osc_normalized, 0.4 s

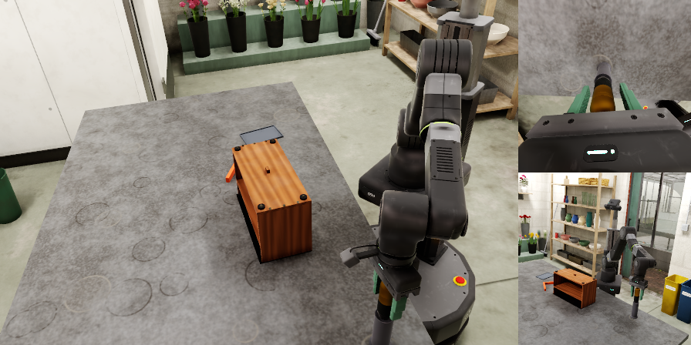R 647 248 147, 2 0 -100, -50 -87 -1, 55. Base. Camera 1167 478 867, -55 -60 -59, -69 72 -8

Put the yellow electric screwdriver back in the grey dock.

[0.007, -0.001, 0.049, 0.000, 0.000, 0.000, -0.01, 0.000, 0.000, 0.000]
